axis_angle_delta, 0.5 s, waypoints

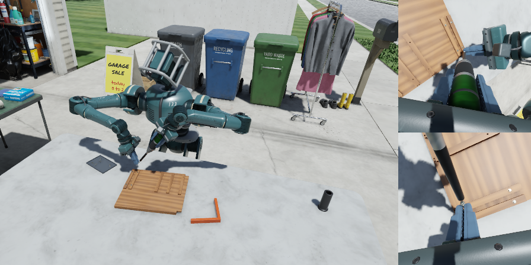R 385 -42 93, 0 36 -93, 100 0 0, 2. L 389 77 244, 0 -57 -82, -47 -72 51, 35. Base. Camera 1360 533 930, -83 -21 -51, -27 96 4

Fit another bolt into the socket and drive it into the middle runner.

right position: 0.0 0.6 0.9; gripper: 0.0
left position: 0.0 0.0 0.1; rotation: -1.00 -0.01 -0.03 0.1; gripper: 0.0
base: 0.0 0.0 0.0
